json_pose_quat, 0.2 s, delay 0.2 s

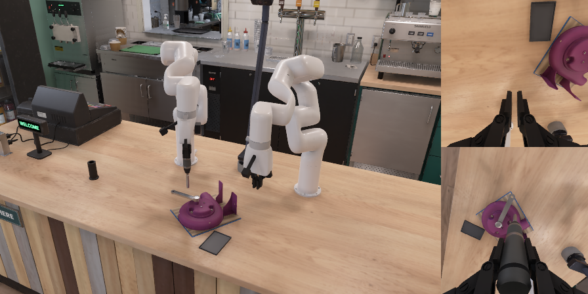R 422 -105 281, 2 -2 -100, -91 -42 -1, 32. L 451 211 234, 0 0 -100, -13 -99 0, 8. Camera 1584 590 962, -81 -38 -44, -43 90 0
{"right": {"position": [0.422, -0.105, 0.281], "rotation": [0.002, 0.843, -0.537, 0.013], "gripper": 0.032}, "left": {"position": [0.451, 0.211, 0.234], "rotation": [0.002, 0.998, -0.063, 0.000], "gripper": 0.008}}

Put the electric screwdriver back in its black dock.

{"right": {"position": [0.418, -0.201, 0.306], "rotation": [0.002, 0.814, -0.580, 0.012], "gripper": 0.001}, "left": {"gripper": 0.009}}
